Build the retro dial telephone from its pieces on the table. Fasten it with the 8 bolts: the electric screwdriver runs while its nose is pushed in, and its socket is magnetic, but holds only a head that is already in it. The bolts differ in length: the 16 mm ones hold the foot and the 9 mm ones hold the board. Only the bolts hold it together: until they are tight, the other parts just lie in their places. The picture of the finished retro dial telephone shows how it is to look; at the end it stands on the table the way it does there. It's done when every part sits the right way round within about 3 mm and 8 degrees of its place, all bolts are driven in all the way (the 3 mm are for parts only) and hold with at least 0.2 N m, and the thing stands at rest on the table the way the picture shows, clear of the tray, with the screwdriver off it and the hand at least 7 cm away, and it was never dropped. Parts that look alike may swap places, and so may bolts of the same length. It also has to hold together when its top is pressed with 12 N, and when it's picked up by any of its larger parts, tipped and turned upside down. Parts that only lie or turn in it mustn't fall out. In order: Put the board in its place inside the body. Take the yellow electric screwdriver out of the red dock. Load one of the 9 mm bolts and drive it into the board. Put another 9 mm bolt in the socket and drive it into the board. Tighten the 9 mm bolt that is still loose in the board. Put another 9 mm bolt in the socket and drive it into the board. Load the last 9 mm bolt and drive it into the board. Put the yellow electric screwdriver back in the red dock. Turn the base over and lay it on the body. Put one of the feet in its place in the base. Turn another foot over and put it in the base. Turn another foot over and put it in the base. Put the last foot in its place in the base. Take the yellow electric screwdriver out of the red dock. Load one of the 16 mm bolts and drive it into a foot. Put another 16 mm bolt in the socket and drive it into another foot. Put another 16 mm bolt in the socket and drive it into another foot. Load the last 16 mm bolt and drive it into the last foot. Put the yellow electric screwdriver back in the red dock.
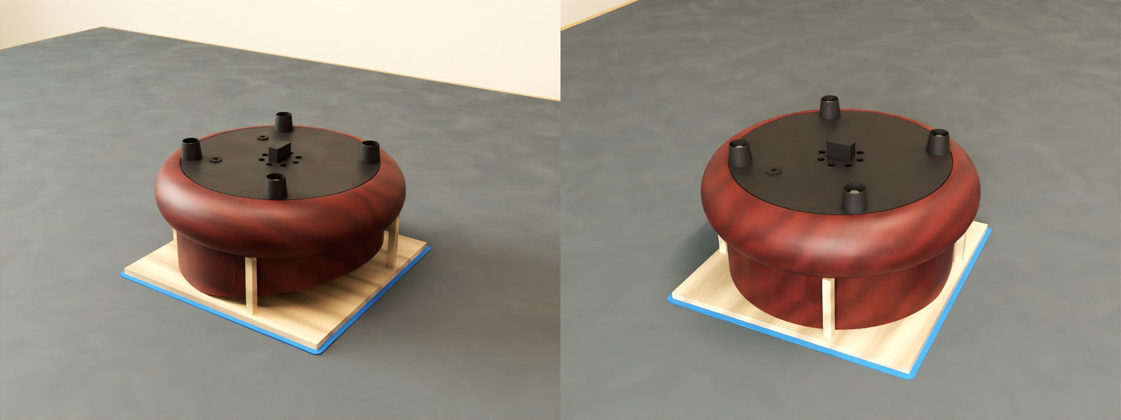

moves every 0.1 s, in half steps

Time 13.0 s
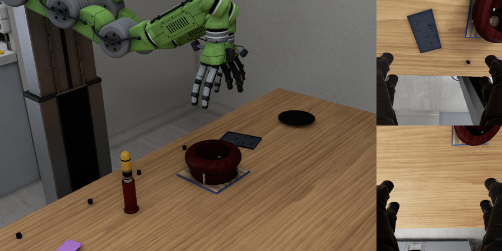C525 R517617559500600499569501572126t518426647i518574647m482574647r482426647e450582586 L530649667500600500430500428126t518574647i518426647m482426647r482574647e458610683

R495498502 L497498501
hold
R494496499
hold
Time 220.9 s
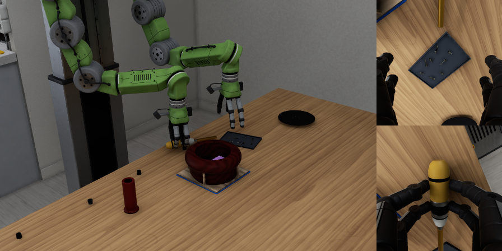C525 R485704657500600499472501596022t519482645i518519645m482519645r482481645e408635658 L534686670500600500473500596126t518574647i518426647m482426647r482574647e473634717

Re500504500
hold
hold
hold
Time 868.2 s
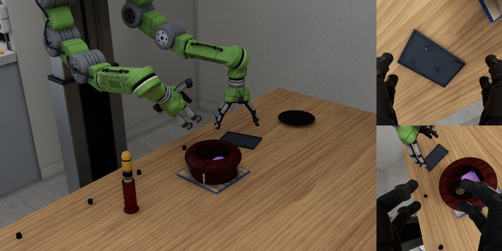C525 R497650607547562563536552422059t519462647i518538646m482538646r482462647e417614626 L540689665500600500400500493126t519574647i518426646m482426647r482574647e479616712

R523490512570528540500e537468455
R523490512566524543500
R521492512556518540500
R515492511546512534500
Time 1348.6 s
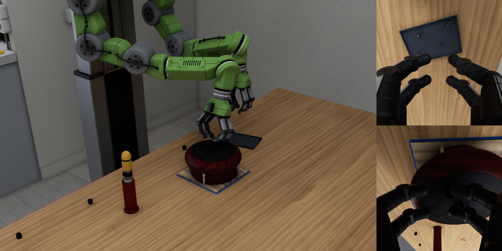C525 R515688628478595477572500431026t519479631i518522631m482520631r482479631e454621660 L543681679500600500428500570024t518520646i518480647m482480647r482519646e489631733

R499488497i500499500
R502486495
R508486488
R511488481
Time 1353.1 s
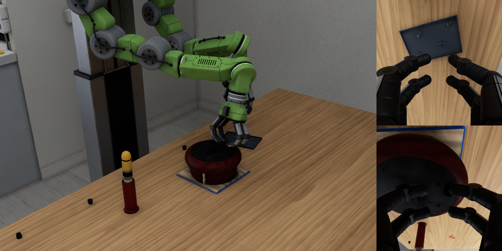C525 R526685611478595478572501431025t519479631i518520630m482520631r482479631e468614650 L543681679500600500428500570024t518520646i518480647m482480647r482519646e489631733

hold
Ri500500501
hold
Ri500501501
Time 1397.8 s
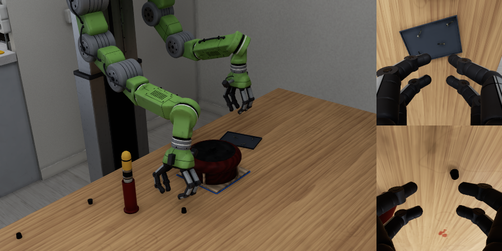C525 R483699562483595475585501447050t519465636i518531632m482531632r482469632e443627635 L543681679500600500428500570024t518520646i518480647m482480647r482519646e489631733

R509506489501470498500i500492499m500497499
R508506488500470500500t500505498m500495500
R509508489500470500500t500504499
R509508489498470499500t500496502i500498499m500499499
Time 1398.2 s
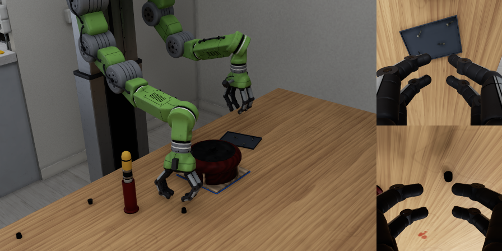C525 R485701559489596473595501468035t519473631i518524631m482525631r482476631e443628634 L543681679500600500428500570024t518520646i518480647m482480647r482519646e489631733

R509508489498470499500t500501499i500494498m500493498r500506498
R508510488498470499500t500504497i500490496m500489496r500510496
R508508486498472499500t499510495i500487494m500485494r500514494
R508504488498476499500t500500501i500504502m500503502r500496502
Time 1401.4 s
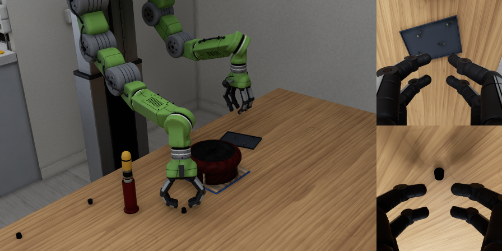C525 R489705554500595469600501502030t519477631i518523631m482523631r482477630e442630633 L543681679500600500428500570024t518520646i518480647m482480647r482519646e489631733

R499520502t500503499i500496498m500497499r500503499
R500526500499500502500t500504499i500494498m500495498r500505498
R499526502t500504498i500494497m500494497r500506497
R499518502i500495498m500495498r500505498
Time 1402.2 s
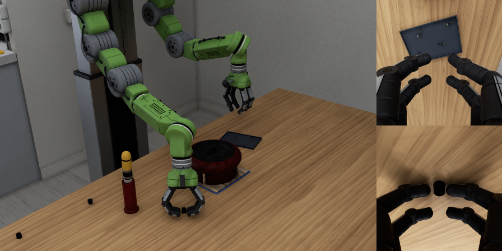C525 R489712554499595469600502502020t519481630i518517630m482518630r482482630e444630631 L543681679500600500428500570024t518520646i518480647m482480647r482519646e489631733

hold
Rt500501500i500500501m500499500r500501500
hold
R499500502i500500501m500499500
Rt500503499i500497499m500497498r500503498
Rt500505498i500494497m500494497r500506497
Ri500494498
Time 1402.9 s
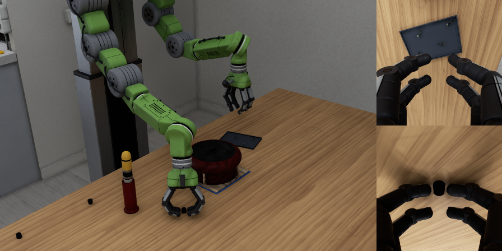C525 R489712554499595469600502502016t519484629i518516629m482516629r482484629e444630631 L543681679500600500428500570024t518520646i518480647m482480647r482519646e489631733

Rm500496499r500504499
hold
Rt500502500i500497499m500498500r500502500
Rt500503500m500498500r500502500
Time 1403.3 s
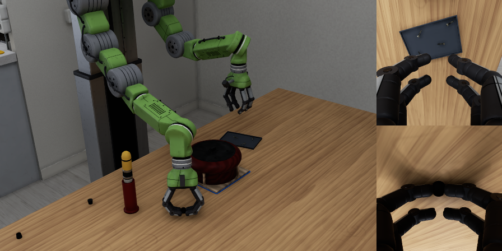C525 R489712554499595469600502502011t519486629i518513628m482512628r482488628e444630631 L543681679500600500428500570024t518520646i518480647m482480647r482519646e489631733

Ri500496499m500498500r500503500
Rr500502500
Rt500502500i500497500m500500501r500500501
Rt500501500i500498500m500501501r500498501
Ri500499500m500502501
Rm500502501r500498501
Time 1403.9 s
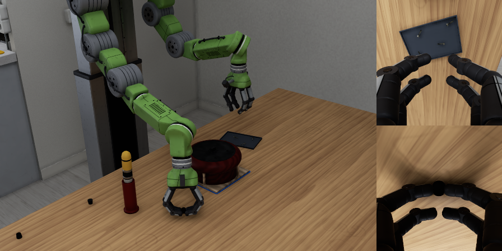C525 R489712554499595469600502502011t519487630i518514630m482512629r482488629e444630631 L543681679500600500428500570024t518520646i518480647m482480647r482519646e489631733

Rm500502501r500498501
Rt499500500i500499500
hold
Ri500500501m500501501r500499501
hold
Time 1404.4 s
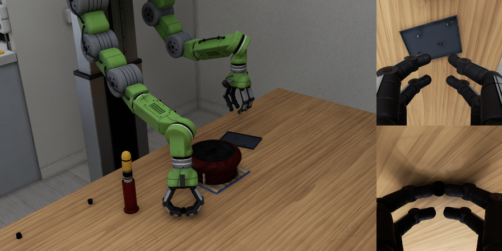C525 R489712554499595469600502502012t518486630i518514630m482513630r482487630e444630631 L543681679500600500428500570024t518520646i518480647m482480647r482519646e489631733

Rt501500500
Rt501502500i500497499m500498499r500502499
Rt501504498i500494497m500495497r500505497
R499500502t500504498
Rt500504498i500494497m500496498r500504498
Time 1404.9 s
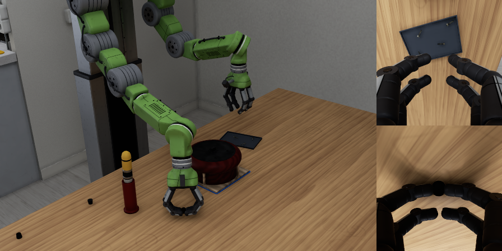C525 R489712554499595469600502502010t519487630i518513630m482510628r482491628e444630631 L543681679500600500428500570024t518520646i518480647m482480647r482519646e489631733

Rm500498500r500502500
Rt500504499
Rt500503499i500495498m500501501r500499501
Rt500502499i500496498m500502501r500498501
Ri500497498m500503501r500497501
Rt500501500i500498499m500503501r500497501
hold
Rm500502501r500498501
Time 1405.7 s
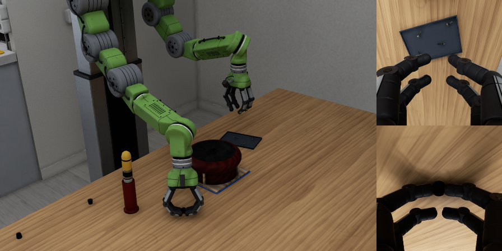C525 R489712554499595469600502502011t519487630i518513630m482511629r482489629e444630631 L543681679500600500428500570024t518520646i518480647m482480647r482519646e489631733

hold
Rt500502500i500497499m500499500r500501500
hold
Rt500502499i500496498
hold
hold
Rt500502500i500497499
hold
hold
hold
Rt500501500m500501500r500499500
hold
Ri500498499
Ri500497499
hold
Rm500499500r500501500
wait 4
Rm500501500r500499500
hold
Ri500498499
Ri500497499
Ri500496498
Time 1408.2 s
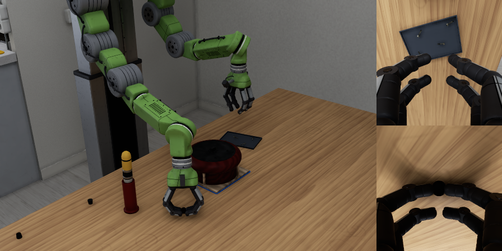C525 R489712554499595469600502502011t519487630i518513630m482511629r482489629e444630631 L543681679500600500428500570024t518520646i518480647m482480647r482519646e489631733

Rm500499500r500501500
hold
Rt500502499
hold
Rt500502500
Ri500497499
Rt500501500m500501500r500499500
hold
hold
hold
hold
Rt500502500i500496498m500499500r500501500
hold
hold
hold
Rt500501500i500497499m500501500r500499500
hold
Ri500498499
hold
Ri500497498
Ri500496498m500499500r500501500
hold
Rt500502500
hold
hold
hold
Rt500501500i500497499m500501500r500499500
hold
hold
hold
Ri500496498m500499500r500501500
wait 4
Ri500497499m500501500r500499500
hold
R499498502
R499494502
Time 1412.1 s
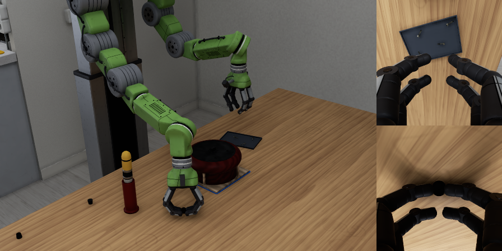C525 R489712554499595469600502502011t519487630i518514630m482512629r482488629e444630631 L543681679500600500428500570024t518520646i518480647m482480647r482519646e489631733

R500488500
R502478501
R501472503i500498499
R499474502
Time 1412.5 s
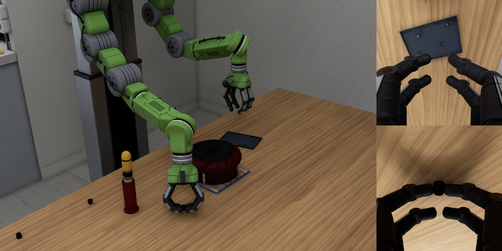C525 R490708554499595469600502502011t519486631i518513630m482512629r482488629e443630632 L543681679500600500428500570024t518520646i518480647m482480647r482519646e489631733

R499482502
Rm500501500
Rr500499500
hold
hold
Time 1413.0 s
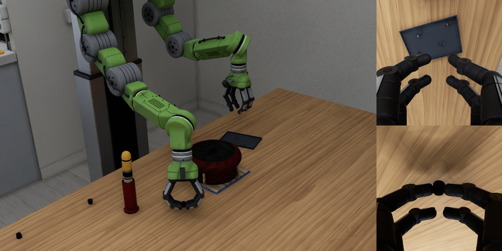C525 R490706554499595469600502502011t519486631i518513630m482513629r482488629e443629632 L543681679500600500428500570024t518520646i518480647m482480647r482519646e489631733

Rm500499500r500501500
Rt500502499i500497499
Rm500498500
Rt500503499r500501500
Rt500502499
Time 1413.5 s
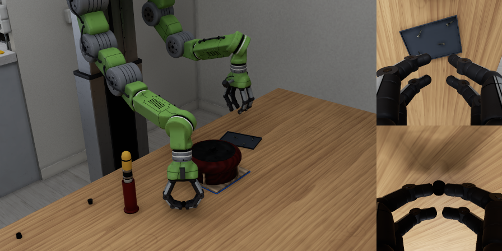C525 R490706554499595469600502502011t519487631i518513630m482511629r482489629e443629632 L543681679500600500428500570024t518520646i518480647m482480647r482519646e489631733

Rm500501500
Ri500498499r500499500
Rt500501499
Rm500501501r500499501
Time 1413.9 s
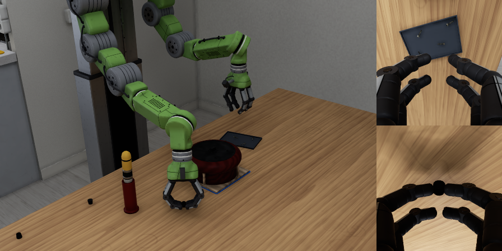C525 R490706554499595469600502502011t519487631i518514630m482512629r482488629e443629632 L543681679500600500428500570024t518520646i518480647m482480647r482519646e489631733

Rr500499501
hold
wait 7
Ri500499500
hold
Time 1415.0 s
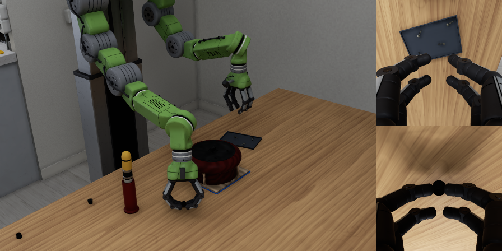C525 R490706554499595469600502502011t519486631i518514631m482513630r482488630e443629632 L543681679500600500428500570024t518520646i518480647m482480647r482519646e489631733

hold
Ri500498499
Rt500501500
hold
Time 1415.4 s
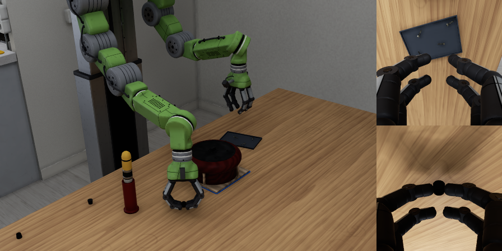C525 R490706554499595469600502502011t519486631i518514631m482513630r482488630e443629632 L543681679500600500428500570024t518520646i518480647m482480647r482519646e489631733

hold
hold
hold
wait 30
R500490504
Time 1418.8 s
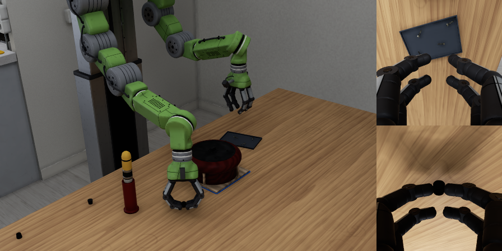C525 R490706554499595469600502502011t519486631i518514631m482513630r482488630e443629632 L543681679500600500428500570024t518520646i518480647m482480647r482519646e489631733

R504478511
R512462518
R519448526501500498500
R527440538
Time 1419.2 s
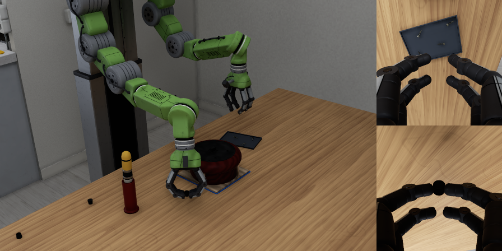C525 R493697559500595469600501502011t519486631i518514631m482513630r482488630e442629635 L543681679500600500428500570024t518520646i518480647m482480647r482519646e489631733

R535436549502500501500i500499499
R540438557504500502500
R546444564
R545452571504502502500i500498499
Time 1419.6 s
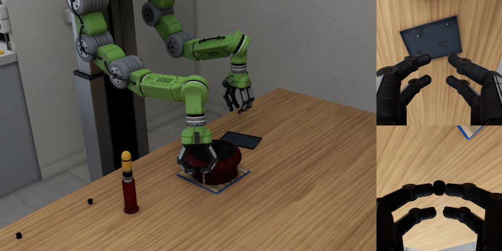C525 R502684572499595470600501502011t519486631i518514630m482513630r482488630e444626641 L543681679500600500428500570024t518520646i518480647m482480647r482519646e489631733

R543458576
R539462583
R535468588501500503500
R532470591
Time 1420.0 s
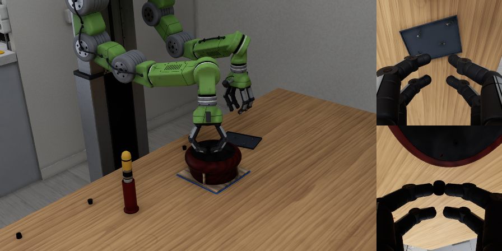C525 R511677590498595470600502501011t519486631i518514630m482513630r482488630e446624648 L543681679500600500428500570024t518520646i518480647m482480647r482519646e489631733

R531472593
R526480593499500502500
R522492593497500501500e502504534
R516508592497500501500
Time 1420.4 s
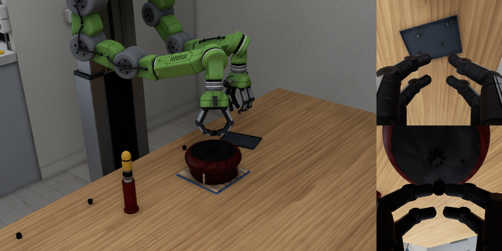C525 R517673610498595468600503501011t519486631i518514630m482513630r482488630e446623656 L543681679500600500428500570024t518520646i518480647m482480647r482519646e489632733

R511522588497500501500
R507532573
R502538555498498499500
R500534535
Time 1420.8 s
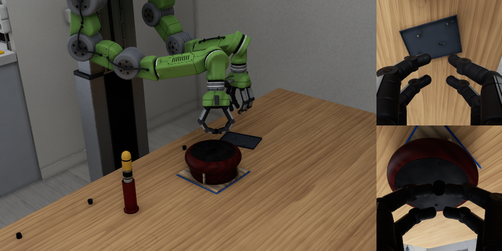C525 R519681624498594466600503502011t519486631i518514630m482513630r482488630e445626662 L543681679500600500428500570024t518520646i518480647m482480647r482519646e489632733

R500526520
R498514510
R498504504
R497500501
hold
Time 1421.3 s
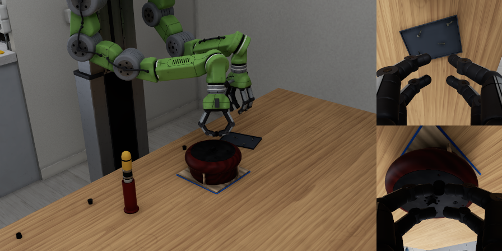C525 R519683626498594466600503502011t519486631i518514630m482513630r482488630e444627663 L543681679500600500428500570024t518520646i518480647m482480647r482519646e489632733

hold
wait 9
Rt500502499
hold
hold
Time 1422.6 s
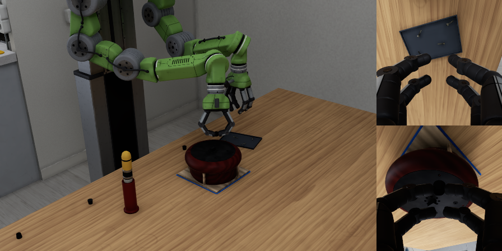C525 R519683626498594466600503502011t519487631i518514630m482513630r482488630e444627663 L543681679500600500428500570024t518520646i518480647m482480647r482519646e489632733

Rt500501499i500499500
hold
hold
hold
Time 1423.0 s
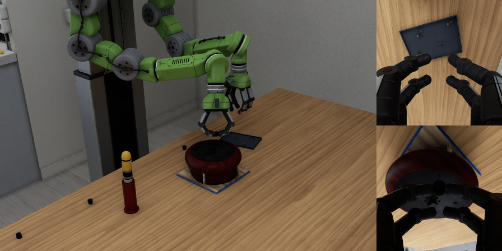C525 R519683626498594466600503502011t519487631i518514631m482513630r482488630e444627663 L543681679500600500428500570024t518520646i518480647m482480647r482519646e489632733

Ri500498499
hold
hold
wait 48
R498504499
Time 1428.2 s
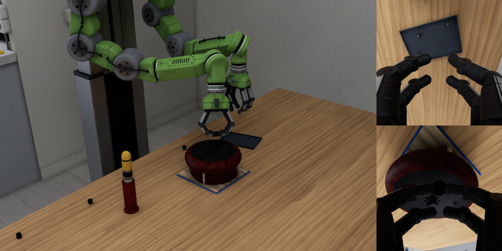C525 R519683626498594466600503502011t519487631i518514631m482513630r482488630e444627663 L543681679500600500428500570024t518520646i518480647m482480647r482519646e489632733

R498510499
R497514501
R497518501501500498500
R499516502
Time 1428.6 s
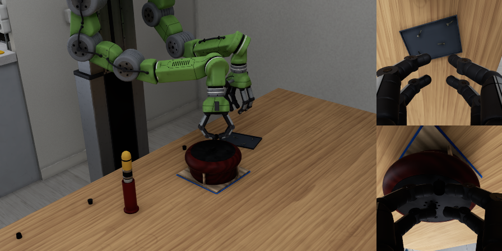C525 R519687626498594467600502502011t519487631i518514631m482513630r482488630e444628663 L543681679500600500428500570024t518520646i518480647m482480647r482519646e489632733

R499512502
R500508500
R498504499
hold
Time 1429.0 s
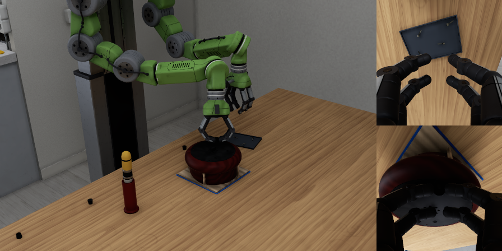C525 R519689626499594467600502502011t519487631i518514631m482513630r482488630e444628663 L543681679500600500428500570024t518520646i518480647m482480647r482519646e489632733

hold
hold
Rt500501500
Rt500501500i500499500
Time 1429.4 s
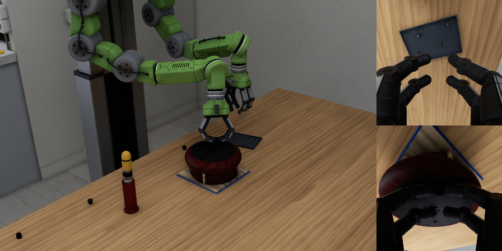C525 R519689626499594467600502502011t519487631i518514631m482513630r482488630e444629663 L543681679500600500428500570024t518520646i518480647m482480647r482519646e489632733

Rt500499500i500501500
Rt500498500i500502500m500502500r500498500
Rt500497500i500502500m500503500r500497500
Rt500497500i500503500m500504500r500496500
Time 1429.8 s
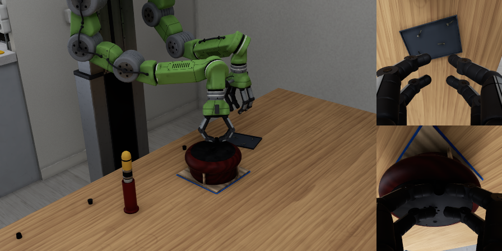C525 R519689626499594467600502502015t519485631i518516631m482514630r482486630e444629663 L543681679500600500428500570024t518520646i518480647m482480647r482519646e489632733

Ri500502500
Rm500502500r500498500
Rt500498499i500501499m500502500r500498500
Rt500497500i500503500m500504500r500496500
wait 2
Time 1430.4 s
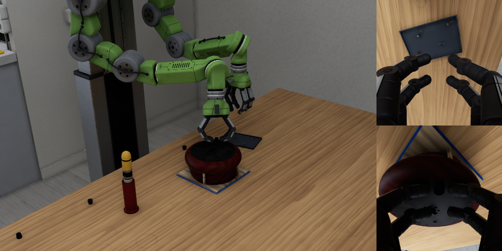C525 R519689626499594467600502502023t519480631i518520631m482520630r482480630e444628663 L543681679500600500428500570024t518520646i518480647m482480647r482519646e489632733

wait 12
R497498501t500498500i500501500m500501500r500499500
R498488499
R500476500
R497472501i500501500m500501500r500499500
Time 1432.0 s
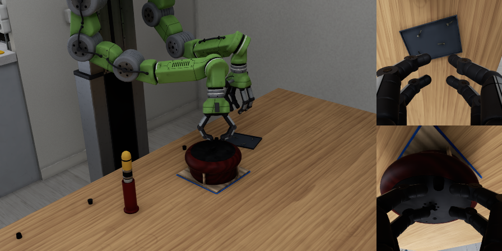C525 R519686626499594467600502502026t519478631i518521631m482521631r482479630e444628663 L543681679500600500428500570024t518520646i518480647m482480647r482519646e489632733

R497472503
R497482503
R497492501
hold
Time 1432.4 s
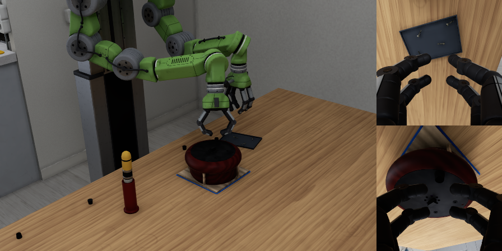C525 R519683626499594467600502502027t519478631i518522631m482522631r482478630e444627663 L543681679500600500428500570024t518520646i518480647m482480647r482519646e489632733

hold
hold
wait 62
R497494501
R498490499501504498500t500503500i500497500m500497500r500503500
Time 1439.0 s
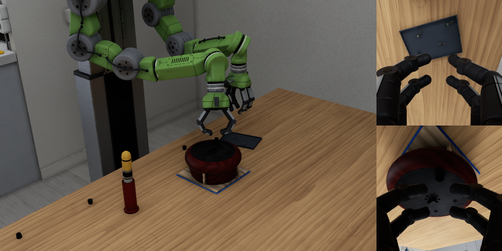C525 R519682626499594467600502502027t519478631i518522631m482522631r482478630e444626663 L543681679500600500428500570024t518520646i518480647m482480647r482519646e489632733

R500488496504512495500t500503499i500497499m500497499r500503499
R498488490510522493500t500505498i500493497m500494498r500506498
R496492485517534490500t500504498i500494497m500494497r500506497
R496500480524546486500i500495498m500495498r500505498
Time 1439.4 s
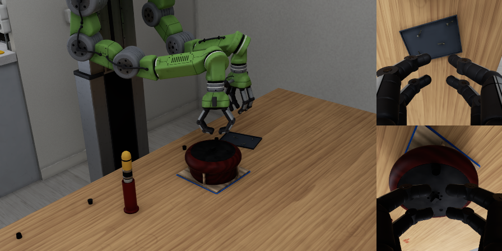C525 R518680624499597476598496481016t519483629i518515628m482516628r482484628e445624661 L543681679500600500428500570024t518520646i518480647m482480647r482519646e489632733

R495508476528556486500t500498501i500503502m500502502r500498502
R496508474528560486500
R495508476526556490500m500504502r500496502
R496508480524548495500
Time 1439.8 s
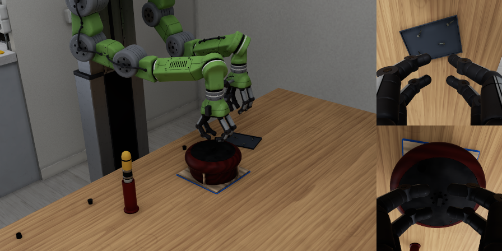C525 R518683619501600494583496444021t519481630i518518630m482518630r482482630e446621654 L543681679500600500428500570024t518520646i518480647m482480647r482519646e489632733

R497506488517534497500
R499504493510520498500
R496500498505510498500
R497498501
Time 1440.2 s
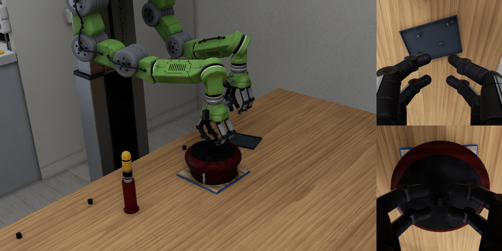C525 R518684618503600504571500430022t519481630i518519630m482519631r482481630e447620651 L543681679500600500428500570024t518520646i518480647m482480647r482519646e489632733

hold
hold
hold
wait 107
R498502499t500501500i500499500m500499500r500501500
